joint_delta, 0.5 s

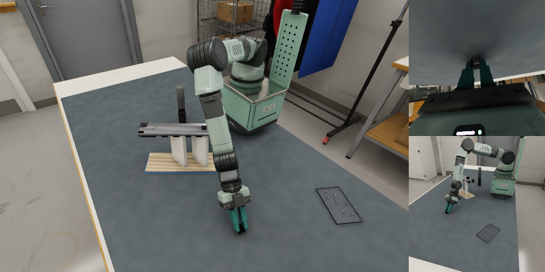R joints -22 71 27 95 -25 -12 -26, 401 433 783, 15 62 -77, -97 24 0, 18. Camera 703 676 1482, -42 -64 -65, -84 55 0

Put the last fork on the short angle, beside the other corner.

R486472486515512506502482
